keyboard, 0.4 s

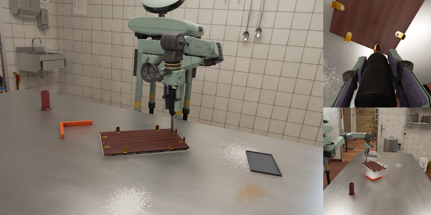R 65 263 915, 9 99 7, -67 1 75, 34. Base. Camera 403, 2 29 96, 100 -8 0

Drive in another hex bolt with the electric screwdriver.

> d2 f2 w2 k1 j1 x33
